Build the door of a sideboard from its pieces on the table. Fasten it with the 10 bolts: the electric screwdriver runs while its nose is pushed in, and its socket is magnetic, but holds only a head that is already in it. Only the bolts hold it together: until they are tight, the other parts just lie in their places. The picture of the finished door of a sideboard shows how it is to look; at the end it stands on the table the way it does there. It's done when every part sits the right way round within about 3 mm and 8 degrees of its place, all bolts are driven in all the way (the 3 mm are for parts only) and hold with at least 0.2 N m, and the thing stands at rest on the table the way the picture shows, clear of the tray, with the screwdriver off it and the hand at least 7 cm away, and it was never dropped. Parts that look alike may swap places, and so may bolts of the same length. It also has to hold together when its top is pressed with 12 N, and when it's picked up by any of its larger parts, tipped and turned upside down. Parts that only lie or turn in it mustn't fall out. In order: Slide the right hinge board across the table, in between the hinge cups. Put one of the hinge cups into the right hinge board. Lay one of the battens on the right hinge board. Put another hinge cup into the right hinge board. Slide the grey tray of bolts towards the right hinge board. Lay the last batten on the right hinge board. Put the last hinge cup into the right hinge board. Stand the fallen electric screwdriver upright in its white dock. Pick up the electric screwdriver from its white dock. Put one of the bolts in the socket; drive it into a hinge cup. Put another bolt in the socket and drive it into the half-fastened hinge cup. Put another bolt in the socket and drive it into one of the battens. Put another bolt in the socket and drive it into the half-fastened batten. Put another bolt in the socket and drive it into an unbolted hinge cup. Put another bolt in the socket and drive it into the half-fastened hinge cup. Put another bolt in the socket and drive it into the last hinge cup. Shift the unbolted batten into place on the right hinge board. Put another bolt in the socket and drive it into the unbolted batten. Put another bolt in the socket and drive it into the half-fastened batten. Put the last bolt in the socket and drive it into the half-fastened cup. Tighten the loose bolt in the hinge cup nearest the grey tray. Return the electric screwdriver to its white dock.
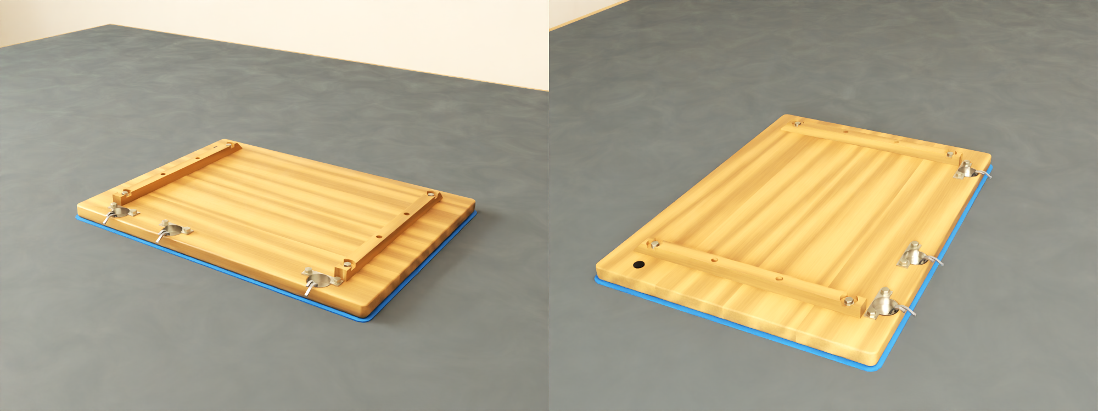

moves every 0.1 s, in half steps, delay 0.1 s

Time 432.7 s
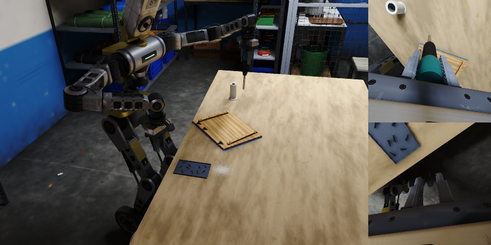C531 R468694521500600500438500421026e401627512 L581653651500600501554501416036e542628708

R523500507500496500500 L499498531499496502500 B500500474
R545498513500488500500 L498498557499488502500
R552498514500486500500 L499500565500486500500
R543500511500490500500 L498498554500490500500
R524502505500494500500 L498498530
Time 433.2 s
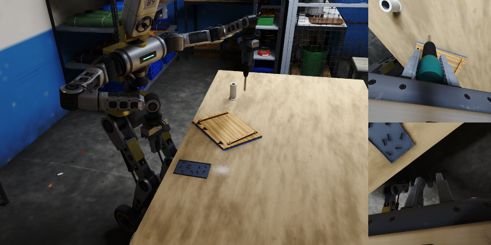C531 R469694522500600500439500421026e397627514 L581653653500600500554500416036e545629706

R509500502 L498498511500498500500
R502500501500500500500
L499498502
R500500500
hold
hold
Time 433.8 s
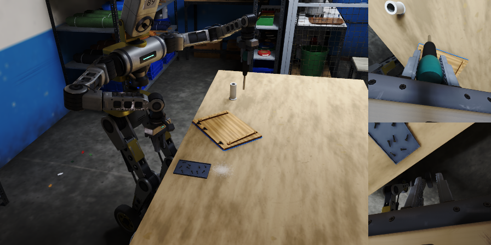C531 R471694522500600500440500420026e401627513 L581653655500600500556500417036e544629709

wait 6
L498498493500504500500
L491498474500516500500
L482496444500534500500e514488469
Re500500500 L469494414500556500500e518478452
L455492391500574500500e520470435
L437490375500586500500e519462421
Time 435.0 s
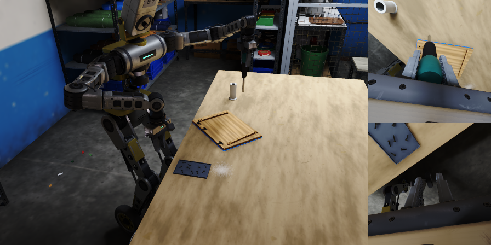C531 R472694522500600500440500420026e401626513 L577653644500600500533500406036e547627703

Re500496500 L419484368498598499500e513448413
L404486373498604499500e504438413
L398490389500602500500e493434420
L403496410500594500500e487436430
L416500432499580502500e482442444
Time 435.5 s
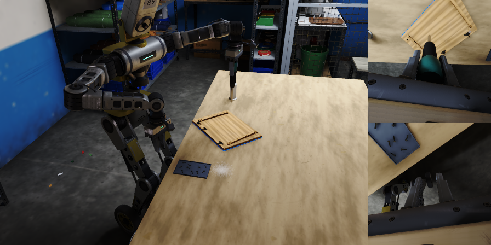C531 R471695522500600500440500420026e401627513 L553651607500600501438501422036e549609676

L432502453499564502500e482452460
L451504471499546502500e486464474
L470502482499528502500
L487500494498512499500e494490495
hold
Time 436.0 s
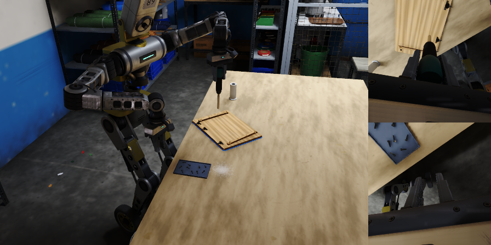C531 R471694522500600500440500420026e401626513 L539651597500600500410500457036e546601669

L500498500500500500500
hold
L500498500
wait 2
R502500501500502500504
R506502500500506500500
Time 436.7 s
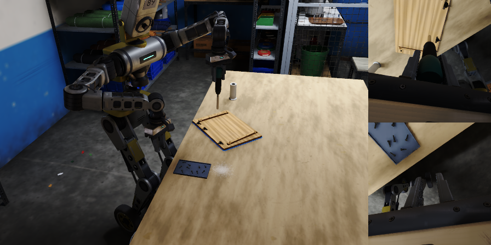C531 R471694522500600500440500420026e401627513 L539652597500600500409500458036e545601669

R513502498500514500500
R521502497500522500500
R530504497500530500500
R538506493500540500500
R545508491500548500500
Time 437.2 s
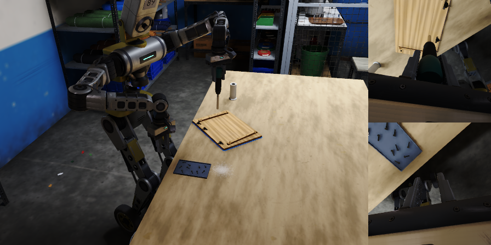C531 R476695522500600500428500431030e405627513 L539652597500600500409500458036e545601669

R550512491500554500500
R555516492498558499500
R555518492498560499500
R555522492500560500500e557504505
R556524491500558500500
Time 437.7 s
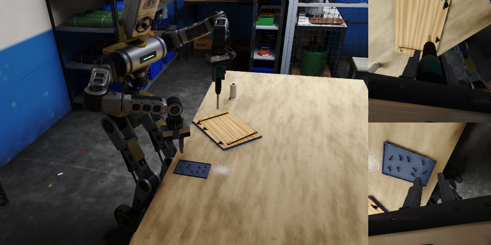C531 R491699519500600500402500482030e423629513 L539652597500600500409500458036e545601669

R556524491498558499500
R555528492498560499500
R552532492498558499500
R549534493498552499500
R542536494500544500500
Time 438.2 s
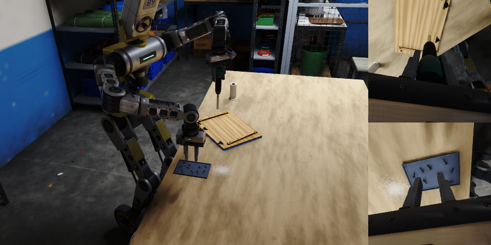C531 R505706518500600500405500531030e435633517 L539652597500600500409500458036e545601669

R535536496500538500500
R528532495498528499500
R517526496498518499500
R508520497498512499500
R504514498
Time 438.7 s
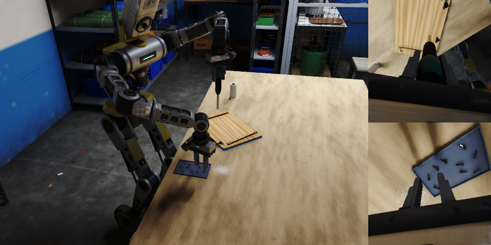C531 R514715516500600500420500560030e445639522 L539652597500600500409500458036e545601669

R501508498
hold
hold
hold
hold
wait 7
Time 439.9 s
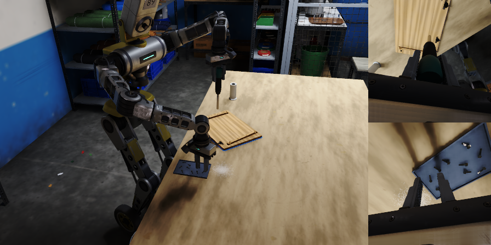C531 R514718516500600500421500562030e446640522 L539652597500600500409500458036e545601669

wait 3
R500500500500500500492
R502504501500502500500
R500510503500504500485
R500516503500506500500
R502520501503506500500
R502520501503506500500
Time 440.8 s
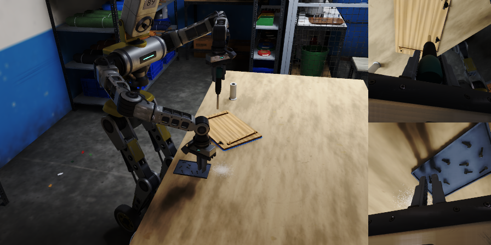C531 R515720517500600500423500564010e447642523 L539652597500600500409500458036e545601669

R500516500500504500500
R499510502
R500506500
hold
hold
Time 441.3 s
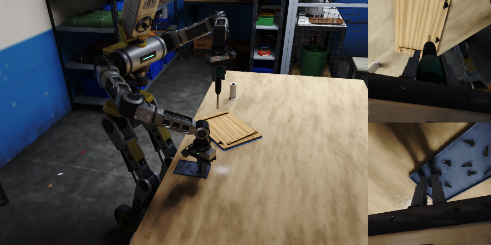C531 R515723517500600501425500566010e447643524 L539652597500600500409500458036e545601669

R500500500500500500490
hold
hold
hold
hold
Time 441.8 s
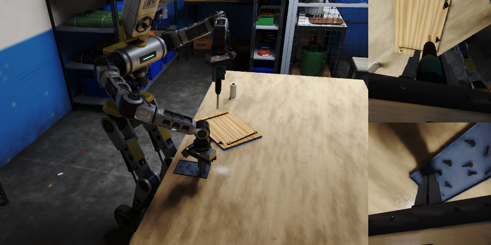C531 R515723517500600501425500566002e447643524 L539652597500600500409500458036e545601669

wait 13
R500498500
R500494500
R502486504501500498500 L497498497
R502480510504500495500 L495500493
R503474521511498491500 L491502486
R505470531518498486500 L485504481
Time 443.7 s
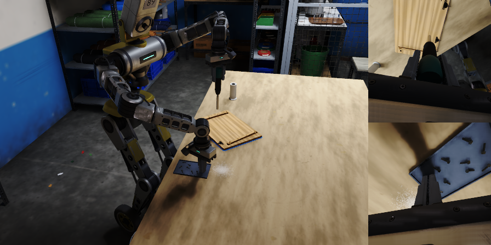C531 R515720518502600503425500566002e445641522 L538652596500600500409500458036e545601667

R509468545526498480500 L480506474
R512468556531498477500 L475508468
R513472567538498472500 L472510462
R513474576542496468500 L469510460499500502500e487496457
R514474578543496466500 L468512458
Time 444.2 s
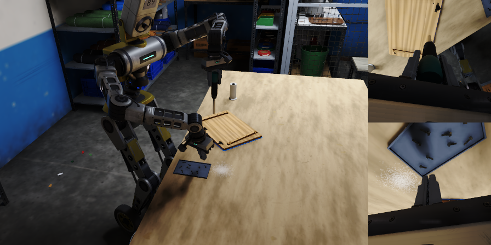C531 R518712533523592531423498564002e434644518 L532655588500600500409500458036e543601658

R514478578543498466500 L466512460
R514482578543498463500 L471512464
R513484576543498463500 L475510468
R513486576543498463500 L480508474
R512490574542498465500 L483508480
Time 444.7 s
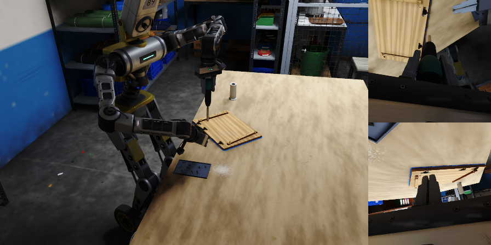C531 R521707553545565561421498561002e425655519 L525658578500600500409499458036e541602649

R509494569539498468500e486564531 L489508488e492498485
R508498560535498469500 L495506493
R505500549528500474500 L500502497
R503502540523500480500 L500502500
R503502527518500486500 L500500500
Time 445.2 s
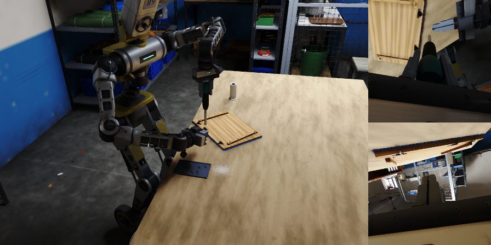C531 R523705570557525578419500559002e421672527 L522660575499600500409499458036e539602645

R503504518511500491500
hold
R500502503
hold
hold
hold
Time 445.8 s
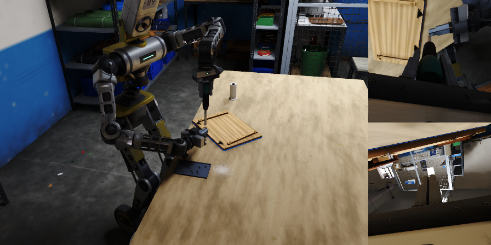C531 R523706574559514580419500559002e421677531 L522660575499600500409499458036e539603645

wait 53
L498500499
L500502497
L501506496
L502508494
L504508495
L504506495
